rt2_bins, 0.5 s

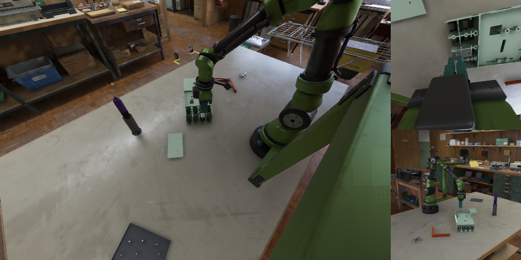R 308 122 104, 0 0 -100, 78 -63 0, 9. Camera 31 449 536, 41 -41 -81, -71 -71 0

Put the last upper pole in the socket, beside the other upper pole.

0 129 128 135 128 128 128 229
